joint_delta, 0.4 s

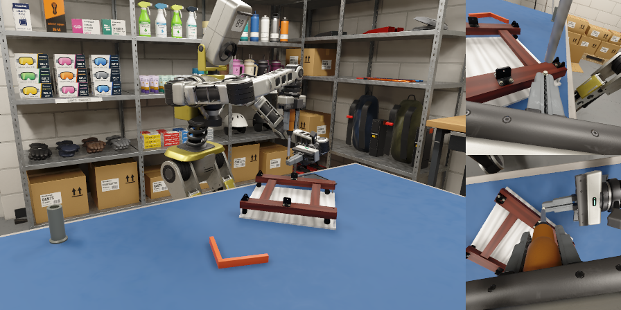R joints 94 3 -79 87 -86 101 -80, 389 65 253, 0 0 -100, 26 97 0, 35. L joints 28 36 -38 84 122 -79 91, 390 77 101, -26 -94 -21, -97 26 0, 2. Torso joints 386. Base. Camera 1036 -1170 507, -58 77 -26, 80 60 1

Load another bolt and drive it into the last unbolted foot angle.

R486503488509488487504466 L500500500500500500500498 B500500500
